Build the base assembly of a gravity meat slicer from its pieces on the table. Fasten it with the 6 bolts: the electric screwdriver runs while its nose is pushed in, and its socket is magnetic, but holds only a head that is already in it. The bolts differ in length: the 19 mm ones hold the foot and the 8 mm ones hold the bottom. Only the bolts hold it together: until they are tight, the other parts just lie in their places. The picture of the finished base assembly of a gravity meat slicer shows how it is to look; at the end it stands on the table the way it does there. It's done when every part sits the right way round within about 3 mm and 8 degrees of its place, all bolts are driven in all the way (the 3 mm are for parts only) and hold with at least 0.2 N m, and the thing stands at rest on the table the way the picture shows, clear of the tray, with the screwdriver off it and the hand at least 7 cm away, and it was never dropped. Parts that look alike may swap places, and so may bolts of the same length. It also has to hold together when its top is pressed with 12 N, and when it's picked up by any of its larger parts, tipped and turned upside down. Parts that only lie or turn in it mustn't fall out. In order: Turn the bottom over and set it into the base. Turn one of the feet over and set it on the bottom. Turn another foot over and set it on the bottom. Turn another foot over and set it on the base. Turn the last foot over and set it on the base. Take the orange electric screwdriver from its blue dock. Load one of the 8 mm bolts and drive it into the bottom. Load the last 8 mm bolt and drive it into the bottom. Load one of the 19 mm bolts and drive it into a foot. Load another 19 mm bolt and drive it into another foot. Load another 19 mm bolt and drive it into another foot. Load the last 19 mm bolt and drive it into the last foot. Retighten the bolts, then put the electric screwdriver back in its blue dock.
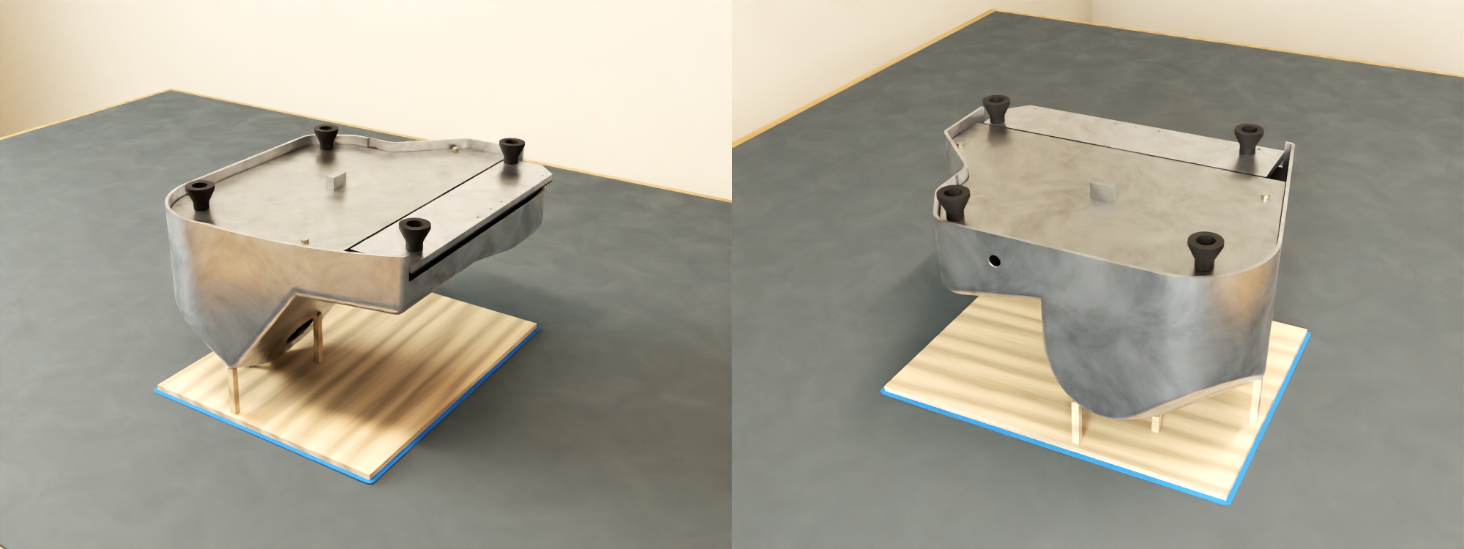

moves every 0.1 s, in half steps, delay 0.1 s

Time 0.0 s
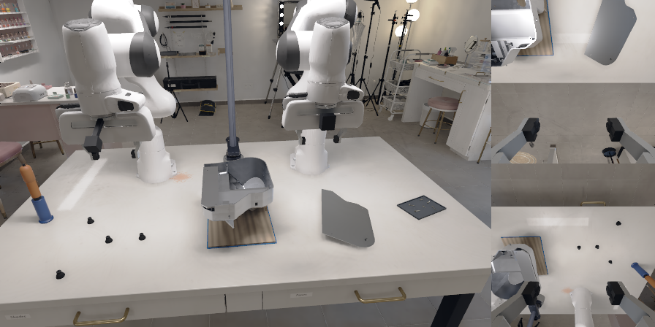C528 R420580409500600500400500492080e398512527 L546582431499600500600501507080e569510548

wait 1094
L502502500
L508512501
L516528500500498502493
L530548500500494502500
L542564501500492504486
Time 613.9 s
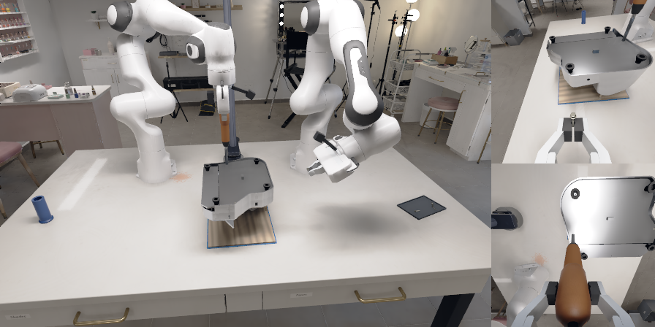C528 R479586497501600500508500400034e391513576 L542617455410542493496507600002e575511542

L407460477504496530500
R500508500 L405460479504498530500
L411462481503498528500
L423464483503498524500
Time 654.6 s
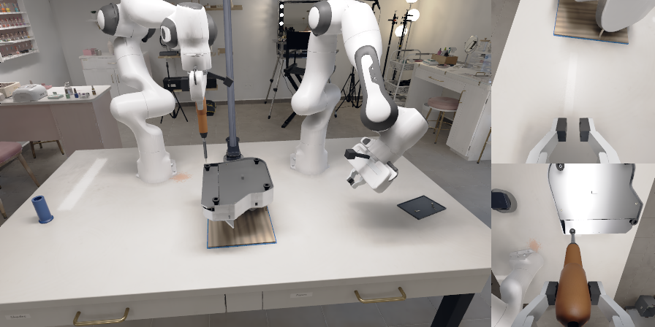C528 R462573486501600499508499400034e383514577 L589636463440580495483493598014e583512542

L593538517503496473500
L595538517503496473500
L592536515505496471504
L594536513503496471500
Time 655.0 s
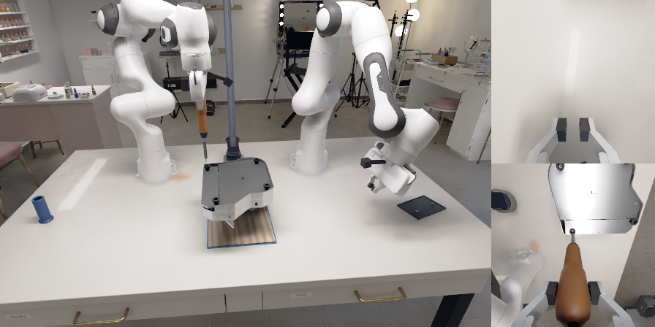C528 R462573486501600499508499400034e383514577 L606643466454589496480494598014e587513539

L596536510503496473500e540514485
L598538512503496473497
L596536514503496471500
L595534517503496471500
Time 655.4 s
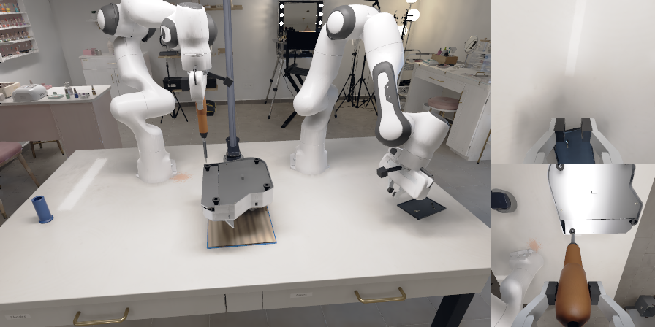C528 R461573486501600499508499400034e383514577 L630651470474597498475495597017e597517535

L592534515501496474500
L584534514501496476500
L574530515501498478500
L558520509500498482500
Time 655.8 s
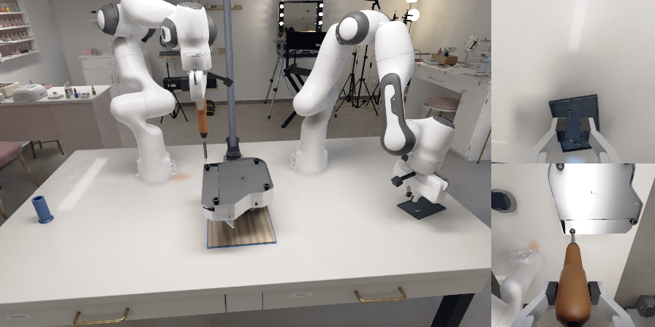C528 R462573486501600499508499400034e383514577 L649658473492600499472498596015e603521531

L539514505500498486500
L522508499
hold
hold
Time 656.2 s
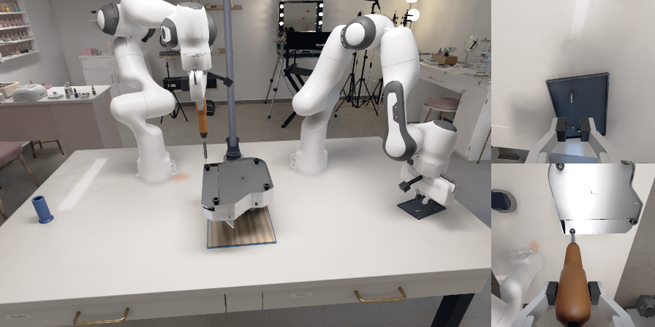C528 R462573486501600499508499400034e383514577 L656661475499600500471500596015e605523529

hold
L500500500
hold
hold
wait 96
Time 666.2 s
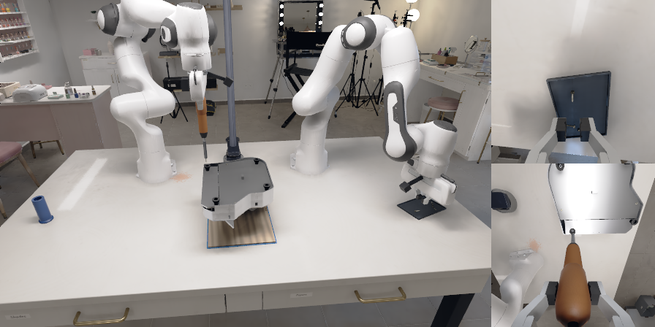C528 R462573486501600499508499400034e383514577 L656661474500600500471500596015e605523529

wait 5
L500500500500500500503
R502506502 L500506500
R502514504 L500516500500502500497
R502518502 L500528500500504500500
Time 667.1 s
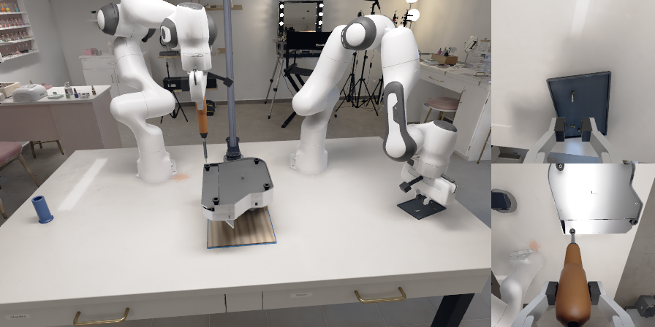C528 R462574486501600499508499400034e383514577 L656662474500600500471500596018e606524528

R502516500 L502534498500504500497
R502514502 L502530498500504500500
R500508502 L500522500
R500504500 L500516500
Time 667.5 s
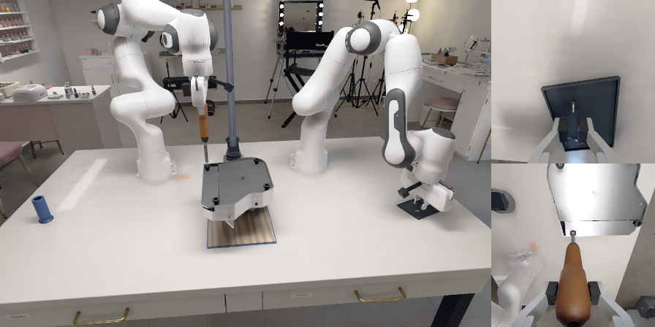C528 R462578487501600499508499400034e383514577 L656668474499600500474500597011e609527525

R500504500 L500516500
R500504500 L500514500
R500502500 L500512500
R500502500 L500508500
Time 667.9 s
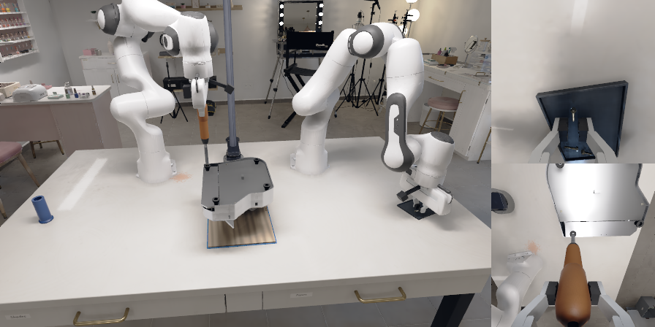C528 R462579487501600499508499400034e383513577 L656671474499600500474500597011e611529523

L500506500
L500504500
L500504500
hold
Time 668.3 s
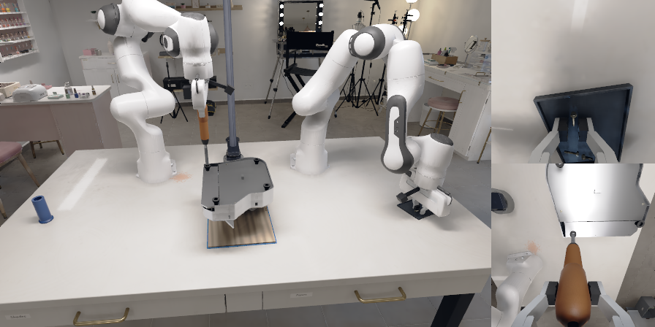C528 R462579487501600499508499400034e383513577 L656673474499600500474500597011e611530523

hold
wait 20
L500500500500500500497
L500500500500500500508
L500500500500500500497
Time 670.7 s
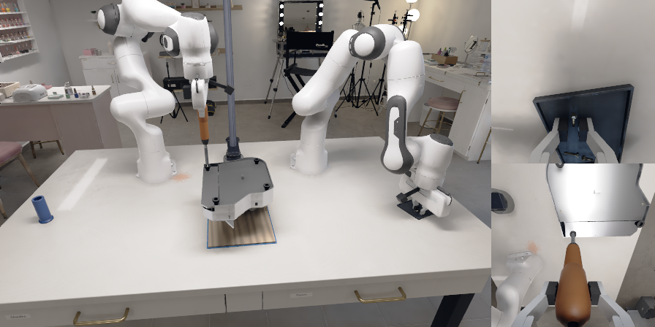C528 R462579487501600499508499400034e383513577 L656673474500600500474500597007e611530523

hold
hold
hold
L500502500500500500497
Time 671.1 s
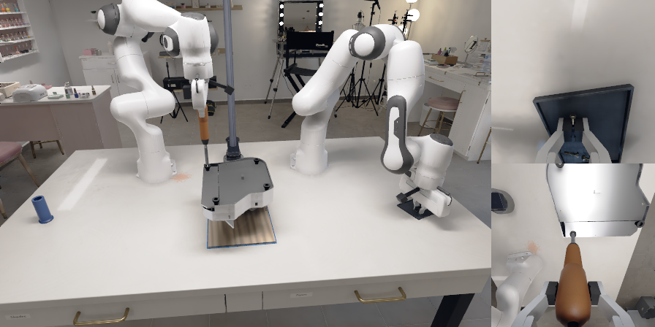C528 R462579487501600499508499400034e383513577 L656673474500600500474500597002e611530523

hold
hold
L500500500500500500508
hold
hold
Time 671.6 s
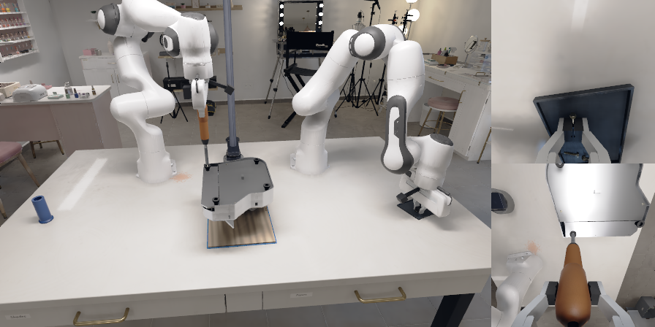C528 R462579487501600499508499400034e383513577 L656673474500600500474500597002e611530523

hold
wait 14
R500500500 L500488500
R500504500 L498472498
R498506500 L487458495500500502500
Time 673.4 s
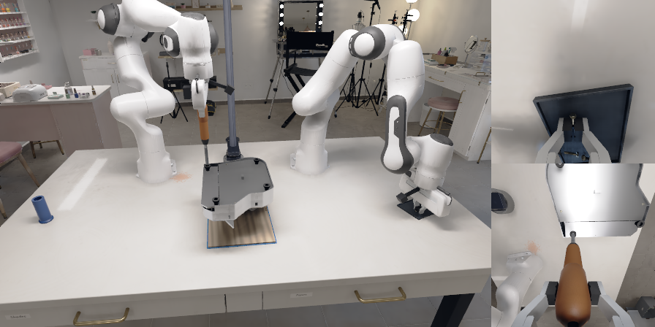C528 R462579487501600499508499400034e383513577 L656671474500600499474500597002e610528524

R498504500 L471454493499502508500
R498502500 L446454490498502516500
R500502502 L422458489499502524500
R500502502 L408460487499504526500
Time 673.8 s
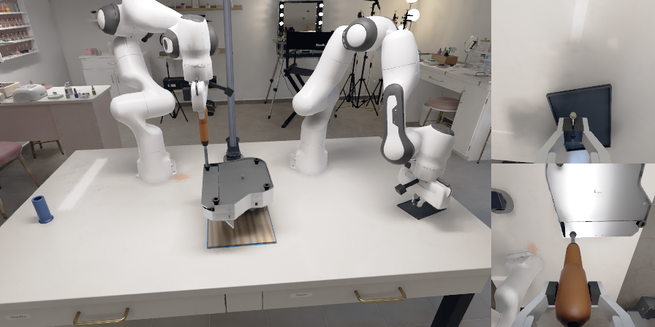C528 R462581487501600499508499400034e383514577 L648662472492600498475500597002e604522530

R500502500 L404462488499504528500
R498502500 L403462484497504529500
R498504500 L403462482498504531500
R500504500 L407460481497504529500
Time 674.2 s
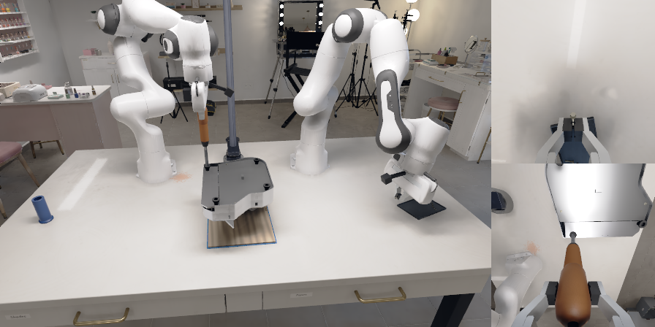C528 R462581487501600499508499400034e383514577 L627653469472596497479497598002e596516535

L407460483497504529500
R500504500 L407458481497504529500
L405460481498504531500
L405460483498502531500
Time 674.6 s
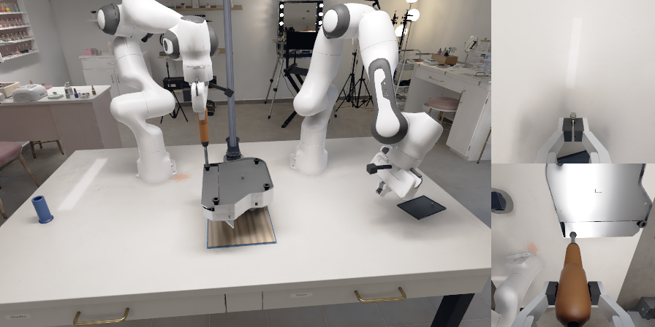C528 R462581487501600500508499400034e383513577 L607645465454589496482495598002e589514538

L406462485495502529500
L406462485495504529500
L404462486495504529500
L403458484495502529500
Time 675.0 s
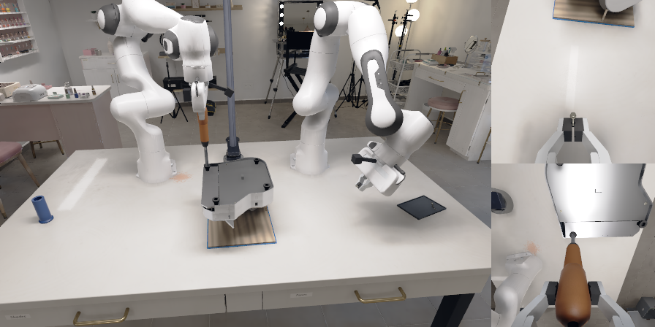C528 R462581487501600500508499400034e383513577 L586637462437577495485494599002e583512541

L405458481495502529500
L407460481495502529500
L407460481495502529500
L407460481495502529500
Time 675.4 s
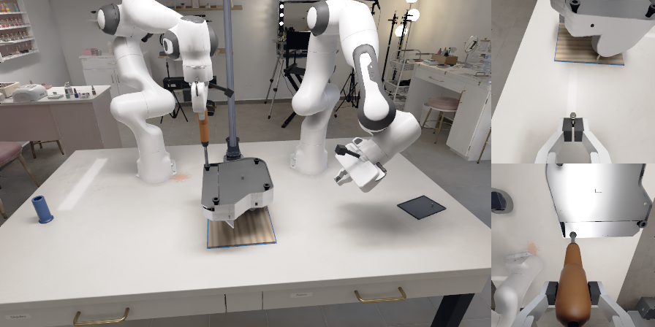C528 R462581487501600500508499400034e383513577 L566628458423563494488495599002e578511542

L407458483495502529500
L405458481495502529500
L405458479495502529500
L405458481495502529500
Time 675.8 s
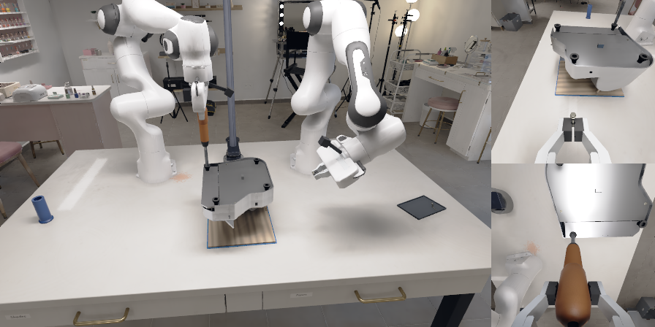C528 R462581487501600500508499400034e383513577 L548620454413549493490496599002e576511542

L407456483495500529500
L407456483493500529500
L407456483493500529500
L415460484495500527500
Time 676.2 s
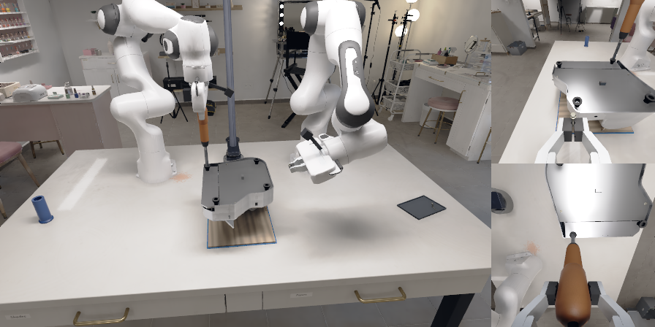C528 R462581487501600500508499400034e383513577 L526610450404527493492499600002e574512539

L426468485497500523500e508508479
L444478489498500518500
L465484494497500512500
L483490496
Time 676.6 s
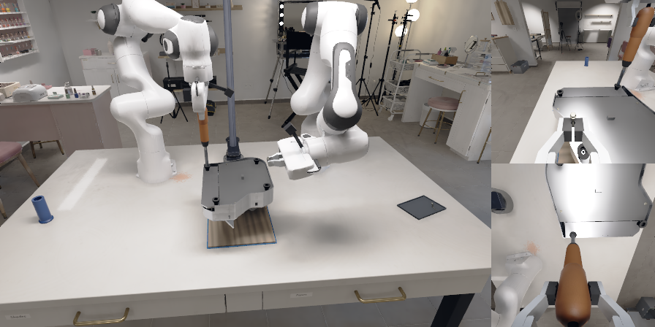C528 R462581487501600500508499400034e383513577 L511603448401512493493500600002e575513536

hold
hold
L500502500
hold
hold
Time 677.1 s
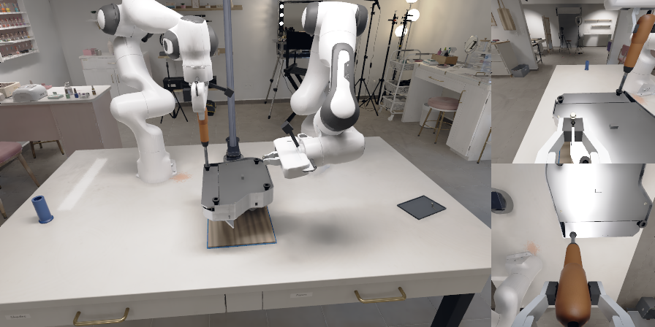C528 R462581487501600500508499400034e383513577 L510603447401511493493501600002e575513535

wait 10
R500502498
R498502496
R498504496
R498504498
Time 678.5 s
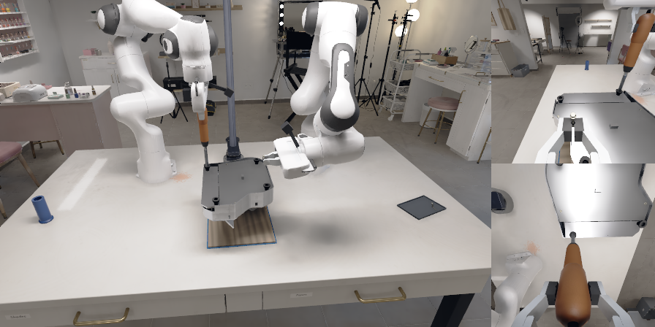C528 R462581486501600500508500400034e383513576 L510603447401511493493501600002e575513535

hold
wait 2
R500500502
hold
R502500504
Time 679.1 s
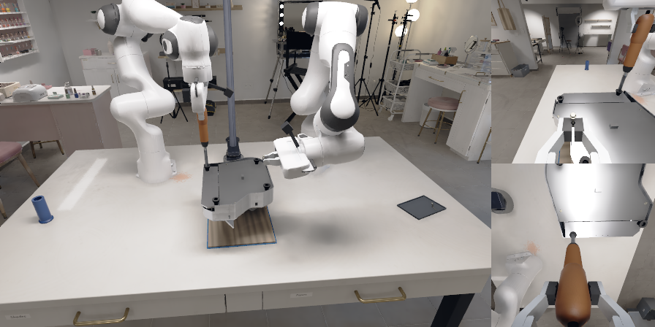C528 R462581487501600500508500400034e383513577 L510603447401511493493501600002e575513535

hold
hold
hold
hold
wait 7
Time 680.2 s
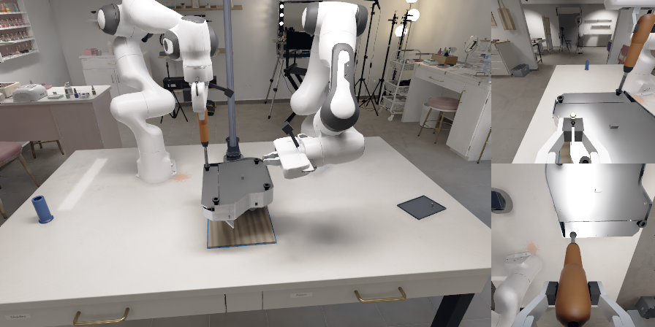C528 R462581487501600499508499400034e383514577 L510603447401511493493501600002e575513535

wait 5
R502500500
hold
R502500500
R502500500
R504500500
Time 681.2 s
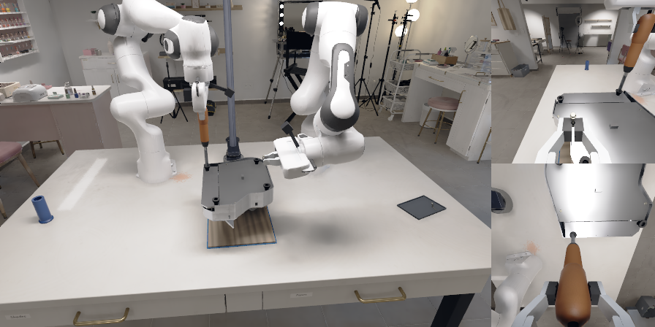C528 R462581487500600499508499400034e383513576 L510603447401511493493501600002e575513535

hold
hold
R498502500
R496502500
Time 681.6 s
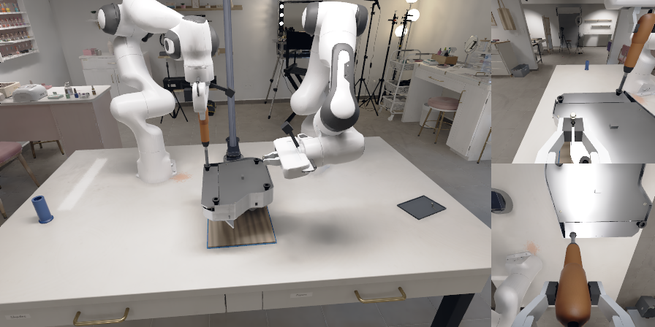C528 R462581487500600499508499400034e383513576 L510603447401511493493501600002e575513535

hold
R498502500
hold
hold
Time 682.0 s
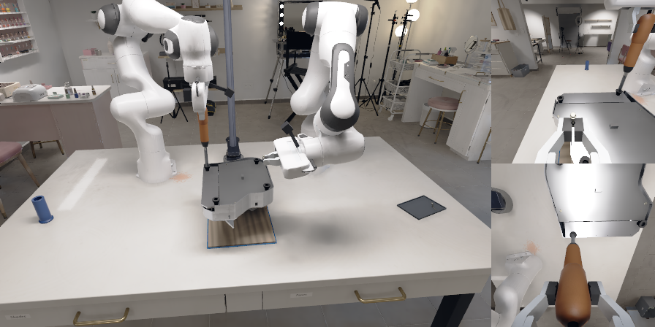C528 R462581487501600499508499400034e383513577 L510603447401511493493501600002e575513535

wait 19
R500504502
R500506502
R500508500
R500508500
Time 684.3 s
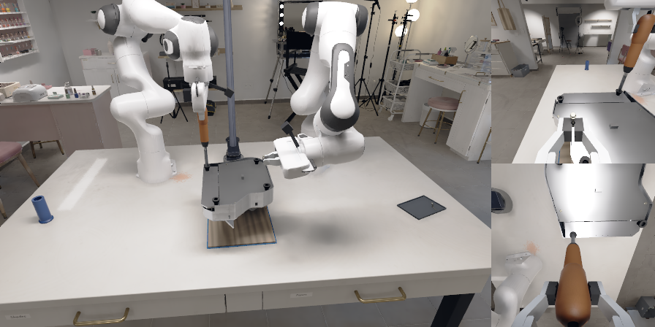C528 R462582487501600499508499400034e383513577 L510603447401511493493501600002e575513535

R498508500
R500510502
hold
hold
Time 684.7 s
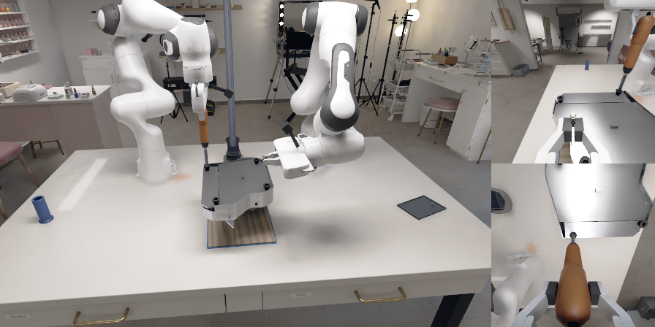C528 R462582487501600499508499400034e383514577 L510603447401511493493501600002e575513535

R500506500
hold
hold
R500508500
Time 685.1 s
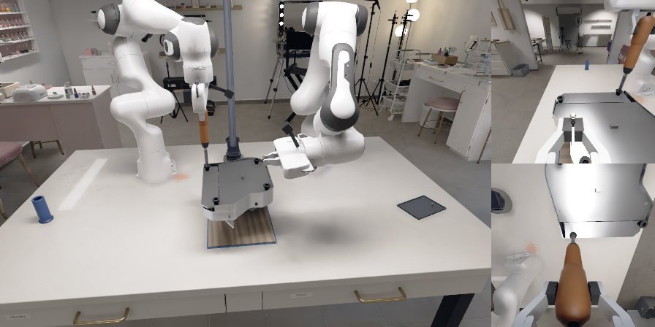C528 R462582487501600499508499400034e383513577 L510603447401511493493501600002e575513535

hold
hold
hold
hold
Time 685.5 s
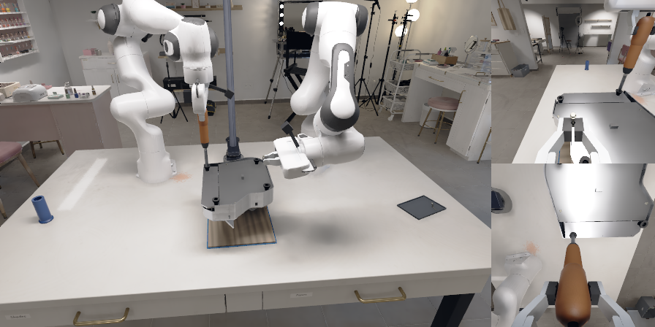C528 R462582487501600499508499400034e383513576 L510603447401511493493501600002e575513535

hold
hold
R498508500
hold
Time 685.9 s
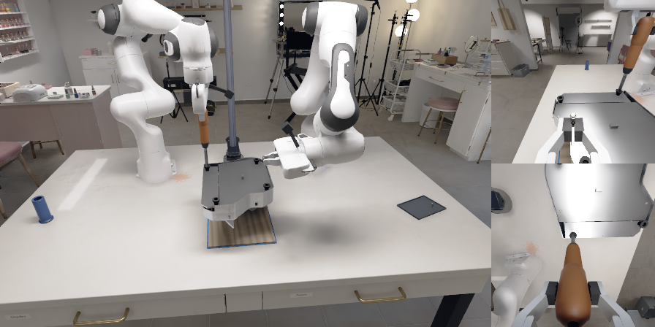C528 R462582487501600499508499400034e383513577 L510603447401511493493501600002e575513535

hold
hold
hold
R500508500
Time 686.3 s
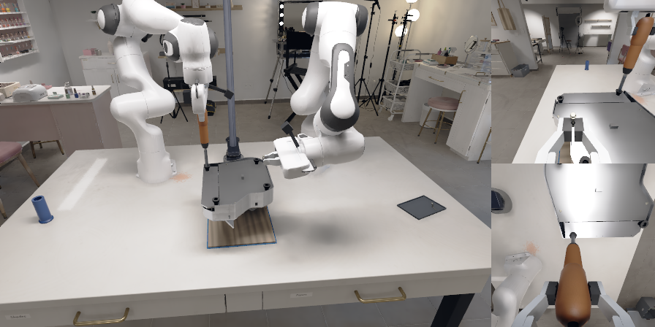C528 R462583487501600499508499400034e383513577 L510603447401511493493501600002e575513535

hold
hold
hold
R500508500
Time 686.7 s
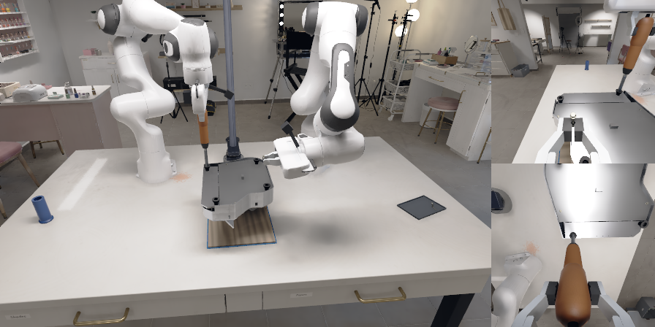C528 R462583487501600499508499400034e383513577 L510603447401511493493501600002e575513535

hold
hold
hold
hold
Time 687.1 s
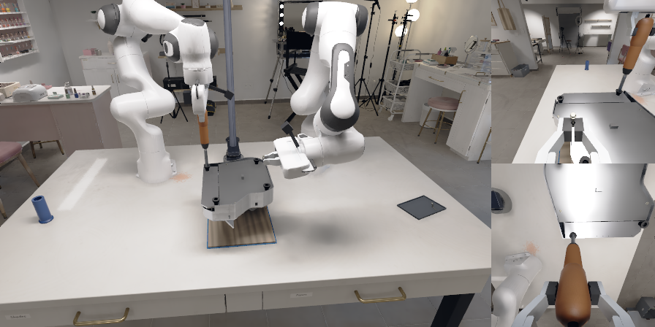C528 R462583487501600499508499400034e383513576 L510603447401511493493501600002e575513535

hold
R500508500
hold
hold
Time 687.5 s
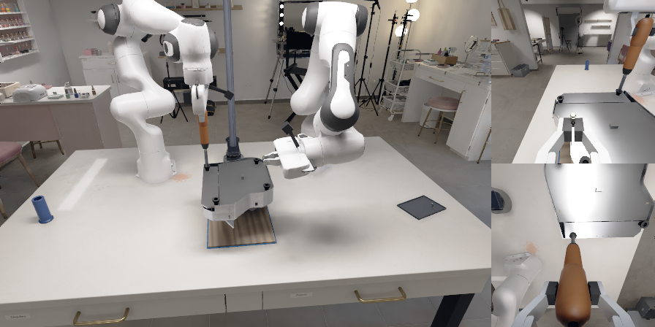C528 R462583487501600499508499400034e383513576 L510603447401511493493501600002e575513535

hold
hold
hold
hold
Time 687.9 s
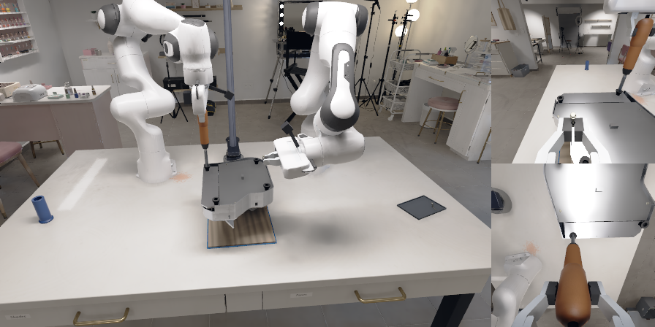C528 R462583487501600499508499400034e383513576 L510603447401511493493501600002e575513535

hold
R500508502
hold
hold
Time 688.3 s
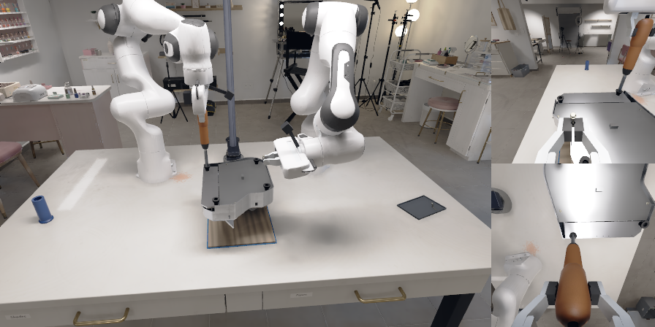C528 R462583487501600499508499400034e383513576 L510603447401511493493501600002e575513535

hold
hold
R498508500
hold
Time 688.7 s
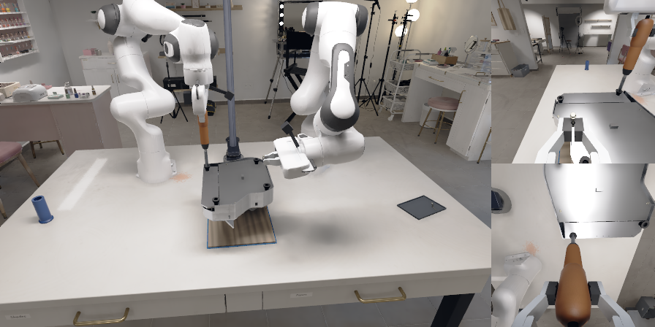C528 R462584487501600499508499400034e383513576 L510603447401511493493501600002e575513535

hold
hold
R500506502
hold
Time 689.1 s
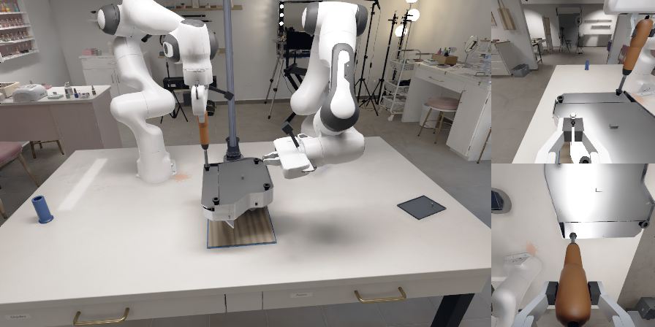C528 R462584487501600499508499400034e383513577 L510603447401511493493501600002e575513535

R500508502
R500508500
hold
hold
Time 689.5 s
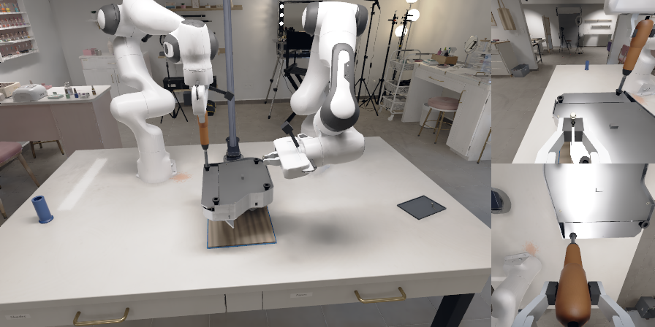C528 R462584487501600499508499400034e383513576 L510603447401511493493501600002e575513535

hold
hold
hold
hold
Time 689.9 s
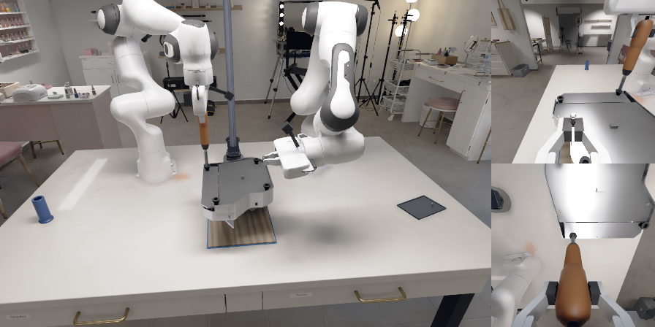C528 R462584487501600499508499400034e383513576 L510603447401511493493501600002e575513535

hold
hold
hold
hold
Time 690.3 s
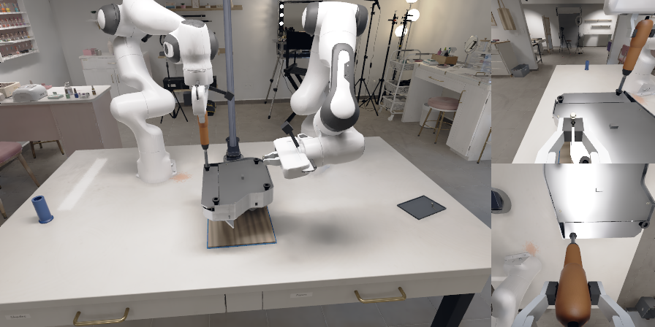C528 R462584487501600499508499400034e383513576 L510603447401511493493501600002e575513535

hold
hold
hold
hold
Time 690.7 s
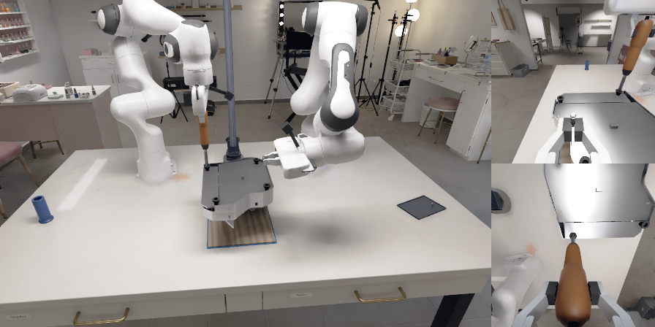C528 R462584487501600499508499400034e383513576 L510603447401511493493501600002e575513535

hold
hold
hold
hold
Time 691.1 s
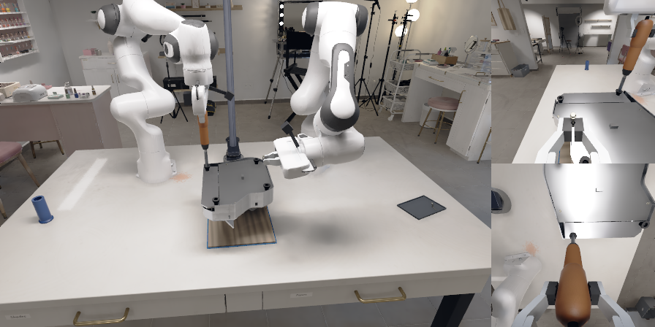C528 R462584487501600499508499400034e383513576 L510603447401511493493501600002e575513535

hold
hold
hold
hold
